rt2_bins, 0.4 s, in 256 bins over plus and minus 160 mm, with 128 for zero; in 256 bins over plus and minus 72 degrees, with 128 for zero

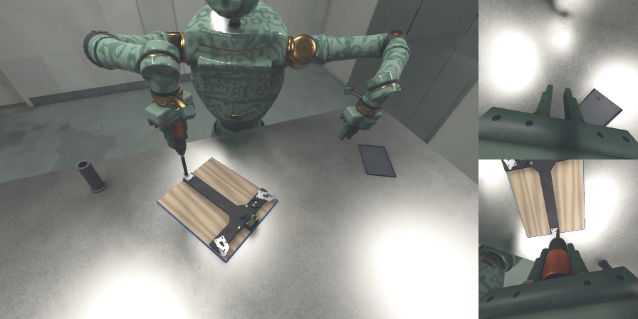R 587 -114 203, 0 -2 -100, 87 -50 1, 35. L 385 410 77, -9 -16 -98, -35 93 -12, 22. Base. Camera 1053 93 643, -68 -6 -73, -9 100 0

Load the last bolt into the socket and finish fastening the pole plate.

0 128 128 128 128 128 128 196 113 189 113 139 120 100 205 128 128 128
